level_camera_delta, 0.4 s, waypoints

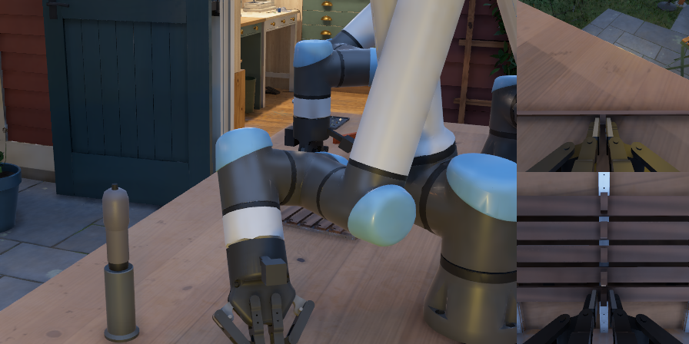R 114 473 1447, 1 100 -1, -49 0 -87, 15. L 21 482 774, 14 82 -56, -97 1 -23, 7. Camera 513, 0 29 96, 100 -1 0

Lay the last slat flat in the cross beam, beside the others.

R500500500500500500500 L500498500500499500493
